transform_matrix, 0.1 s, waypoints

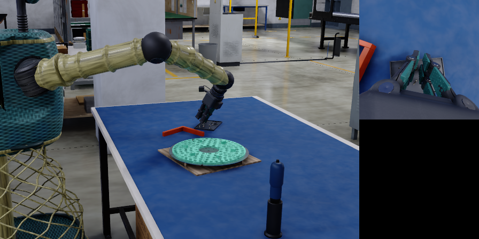R 819 -174 42, -26 46 -85, 87 49 0, 12. Base. Camera -29 -2163 646, 33 90 -27, 94 -35 0
matrix: -0.416 0.872 -0.258 0.819 0.738 0.490 0.465 -0.174 0.532 0.003 -0.847 0.042; gripper: 0.012
base: 0.000 0.000 0.000

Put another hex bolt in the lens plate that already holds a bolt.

matrix: -0.332 0.872 -0.360 0.823 0.584 0.489 0.648 -0.180 0.741 0.005 -0.672 0.047; gripper: 0.032
base: 0.000 0.000 -0.001
